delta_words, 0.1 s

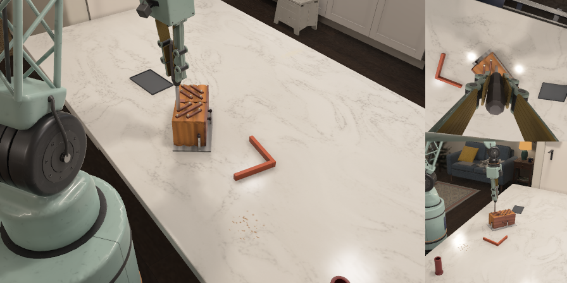R -102 575 975, 5 100 6, -68 -1 74, 28. Base. Camera 822, 0 65 76, 100 0 0

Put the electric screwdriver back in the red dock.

R right 0 ccw 1 close 28 B500500500
